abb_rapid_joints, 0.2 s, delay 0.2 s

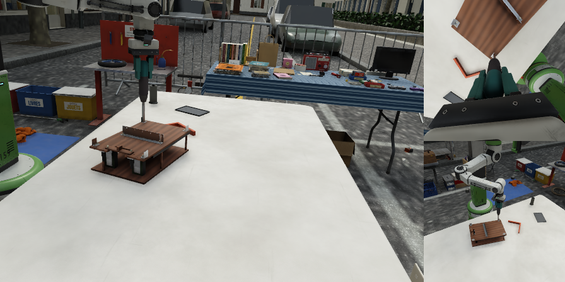R joints 80 82 -100 116 -102 85 91, 672 -132 1018, -1 0 -100, -80 -60 0, 33. Torso joints 540. Base. Camera 1051 -1332 1266, -9 93 -36, 99 13 7
MoveAbsJ [79.8,81.7,-100.3,116.0,-101.7,84.6,90.8], vmax, fine, tool0;
g_MoveTo 33.0;
Set_torso [540.4];
Set_base [0.0,0.0,0.0];

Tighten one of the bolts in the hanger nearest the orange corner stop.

MoveAbsJ [79.9,81.2,-100.8,115.7,-102.1,84.2,90.5], vmax, fine, tool0;
g_MoveTo 0.0;
